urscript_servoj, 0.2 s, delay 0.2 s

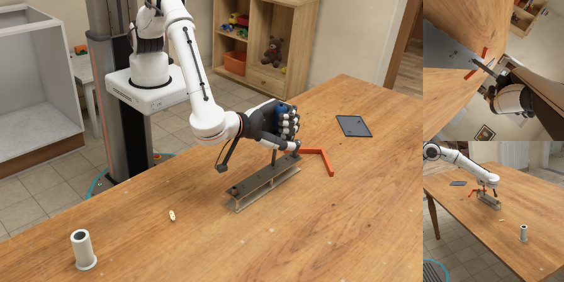R joints 22 50 79 -71 -102 -10, 789 6 163, 82 55 -16, -57 80 -17, 0, tips 49 92 145, 29 59 90, 8 55 91, -14 51 85, -31 49 81. Torso joints 448. Base. Camera 1228 -779 717, -60 58 -55, 69 73 1
servoj([0.3801, 0.8642, 1.3815, -1.2356, -1.7751, -0.1687])
rq_move(255)
set_thumb([0.049, 0.092, 0.145])
set_index([0.029, 0.059, 0.090])
set_middle([0.008, 0.055, 0.091])
set_ring([-0.014, 0.051, 0.085])
set_little([-0.031, 0.049, 0.081])
set_torso([0.448])
set_base([0.000, 0.000, 0.0000])

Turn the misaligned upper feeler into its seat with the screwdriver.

servoj([0.3580, 1.0331, 1.0699, -1.1941, -2.1326, 0.0949])
set_index([0.029, 0.059, 0.086])
set_middle([0.007, 0.066, 0.088])
set_ring([-0.016, 0.061, 0.081])
set_little([-0.031, 0.055, 0.071])
set_base([0.000, 0.000, -0.0001])
